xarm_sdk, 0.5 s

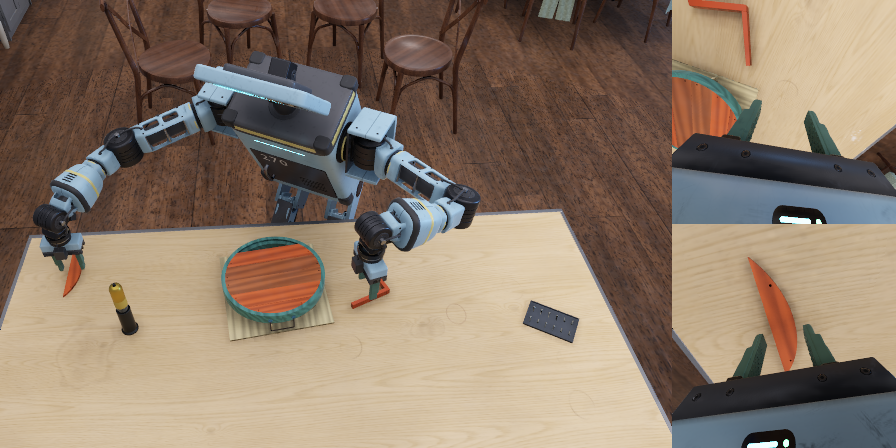R 615 -502 36, 0 0 -100, -52 86 0, 52. L 455 407 243, 0 0 -100, 72 70 0, 61. Base. Camera 1421 709 1495, -65 -27 -71, -41 91 3
right.set_servo_cartesian([614.6, -502.4, 36.4, 179.9, -0.3, -148.9])
right.set_gripper_position(404)
left.set_servo_cartesian([455.0, 406.6, 242.9, -179.8, -0.1, 134.1])
left.set_gripper_position(470)
base.move(0.0, 0.0, 0.0)

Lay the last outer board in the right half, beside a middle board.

right.set_servo_cartesian([614.9, -502.0, 36.7, 180.0, 0.1, -148.9])
left.set_servo_cartesian([459.1, 415.1, 245.2, -179.9, -0.1, 135.1])
